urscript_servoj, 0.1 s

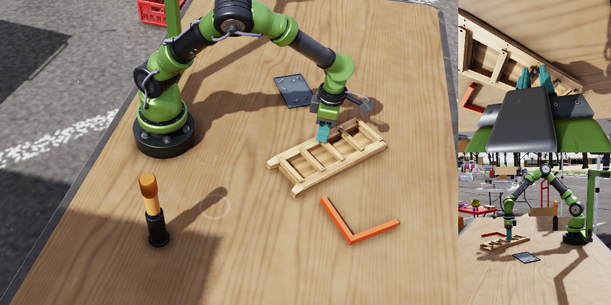R joints 20 38 39 102 -46 59 -162, 424 71 51, 0 0 -100, 2 100 0, 22. Camera 374 -795 888, -16 65 -74, 97 24 1
servoj([0.3456, 0.6619, 0.6761, 1.7832, -0.7981, 1.0278, -2.8253])
rq_move(195)

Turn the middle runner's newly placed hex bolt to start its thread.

rq_move(211)
